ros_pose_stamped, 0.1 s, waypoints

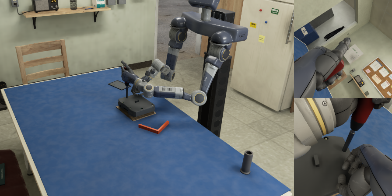R 477 -59 827, 21 29 -93, 81 -58 0, 4, tips 17 33 107, 18 61 108, 6 44 74, -10 40 66, -21 39 59. L 522 -139 1016, -34 -91 25, -93 29 -21, 0, tips 69 -93 79, 21 -46 89, 5 -35 79, -11 -29 64, -27 -38 72. Base. Camera 1361 1496 1728, -46 -76 -45, -86 51 2
right_pose: {position: {x: 0.4773, y: -0.0589, z: 0.8266}, orientation: {x: -0.875, y: -0.448, z: -0.162, w: 0.083}}
right_gripper: {position: 0.0037}
right_thumb: {thumb_x: 0.0174, thumb_y: 0.0334, thumb_z: 0.1065}
right_index: {index_x: 0.0183, index_y: 0.0605, index_z: 0.1078}
right_middle: {middle_x: 0.0063, middle_y: 0.0435, middle_z: 0.0742}
right_ring: {ring_x: -0.0097, ring_y: 0.0405, ring_z: 0.0660}
right_little: {little_x: -0.0209, little_y: 0.0391, little_z: 0.0592}
left_pose: {position: {x: 0.5219, y: -0.1386, z: 1.0157}, orientation: {x: 0.293, y: -0.537, z: 0.520, w: 0.596}}
left_gripper: {position: 0.0000}
left_thumb: {thumb_x: 0.0690, thumb_y: -0.0935, thumb_z: 0.0790}
left_index: {index_x: 0.0214, index_y: -0.0458, index_z: 0.0890}
left_middle: {middle_x: 0.0051, middle_y: -0.0345, middle_z: 0.0786}
left_ring: {ring_x: -0.0107, ring_y: -0.0288, ring_z: 0.0642}
left_little: {little_x: -0.0273, little_y: -0.0383, little_z: 0.0721}
base: {forward: 0.0000, left: 0.0000, turn_left: 0.000}

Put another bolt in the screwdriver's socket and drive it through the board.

right_pose: {position: {x: 0.4775, y: -0.0596, z: 0.8230}, orientation: {x: -0.875, y: -0.448, z: -0.161, w: 0.087}}
right_gripper: {position: 0.0029}
right_thumb: {thumb_x: 0.0173, thumb_y: 0.0330, thumb_z: 0.1064}
right_index: {index_x: 0.0182, index_y: 0.0609, index_z: 0.1084}
right_middle: {middle_x: 0.0063, middle_y: 0.0427, middle_z: 0.0736}
right_ring: {ring_x: -0.0098, ring_y: 0.0405, ring_z: 0.0661}
right_little: {little_x: -0.0208, little_y: 0.0391, little_z: 0.0586}
left_pose: {position: {x: 0.5235, y: -0.1388, z: 1.0113}, orientation: {x: 0.298, y: -0.532, z: 0.524, w: 0.595}}
left_gripper: {position: 0.0002}
left_thumb: {thumb_x: 0.0646, thumb_y: -0.0949, thumb_z: 0.0805}
left_index: {index_x: 0.0215, index_y: -0.0438, index_z: 0.0841}
left_middle: {middle_x: 0.0051, middle_y: -0.0366, middle_z: 0.0727}
left_ring: {ring_x: -0.0111, ring_y: -0.0316, ring_z: 0.0608}
left_little: {little_x: -0.0274, little_y: -0.0388, little_z: 0.0693}
base: {forward: 0.0004, left: -0.0007, turn_left: 0.000}
